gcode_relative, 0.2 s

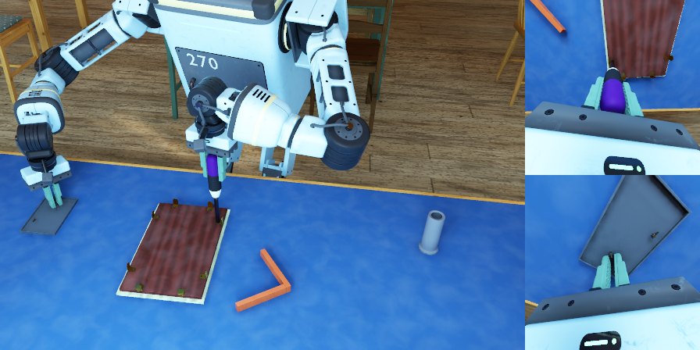R 463 -337 15, 1 1 -100, 90 -43 1, 9. L 353 112 172, -1 0 -100, 0 -100 0, 32. Base. Camera 1200 628 878, -74 -34 -59, -42 91 0

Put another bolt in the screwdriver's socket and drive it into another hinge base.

T1 G91 G1 X-0.5 Y-0.1 Z0.2 A0.0 B0.0 C0.0 S0.0
T2 G91 G1 X0.0 Y0.0 Z0.0 A0.0 B0.0 C0.0 S0.1
